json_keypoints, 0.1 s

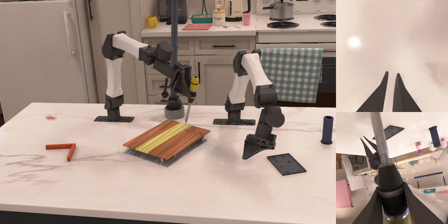R 310 137 991, 29 85 -44, -94 34 4, 32. L 498 367 812, 35 -25 -90, -83 36 -42, 11. Camera 2036 417 1634, -90 -20 -38, -19 98 -6
{"right": {"points": [275.0, 34.9, 1043.6, 333.9, 128.2, 989.8, 285.2, 145.7, 991.8]}, "left": {"points": [456.1, 396.4, 920.1, 485.0, 372.5, 805.1, 511.2, 361.3, 818.3]}}

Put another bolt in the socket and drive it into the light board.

{"right": {"points": [262.9, 34.7, 1037.6, 321.6, 127.0, 983.0, 277.5, 144.0, 984.6]}, "left": {"points": [456.1, 404.6, 919.2, 479.6, 385.9, 801.9, 507.8, 377.8, 813.1]}}
